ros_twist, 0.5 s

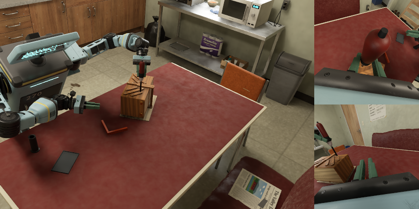R 465 141 240, 68 73 -10, 73 -68 0, 11. L 456 489 310, 54 -51 -67, -69 -73 0, 33. Base. Camera 1483 -586 1174, -51 63 -59, 73 68 8

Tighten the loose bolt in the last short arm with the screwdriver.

right_twist: {linear: {x: 0.000, y: 0.000, z: 0.000}, angular: {x: 0.00, y: 0.00, z: 0.00}}
right_gripper: {position: 0.011}
left_twist: {linear: {x: -0.001, y: 0.000, z: 0.001}, angular: {x: 0.00, y: 0.00, z: 0.00}}
left_gripper: {position: 0.023}
cmd_vel: {linear: {x: 0.000, y: 0.000}, angular: {z: 0.000}}
